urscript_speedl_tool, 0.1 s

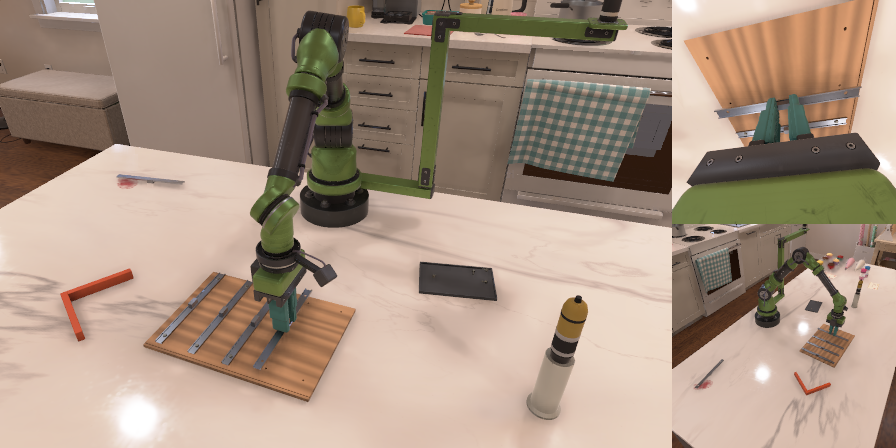R -93 589 616, 0 100 0, -36 0 -93, 17. Camera 632, 0 54 84, 100 1 0

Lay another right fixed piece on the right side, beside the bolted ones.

speedl(in_tool([0.002, 0.000, 0.017, 0.01, -0.02, 0.02]), a=5)
rq_move(255)
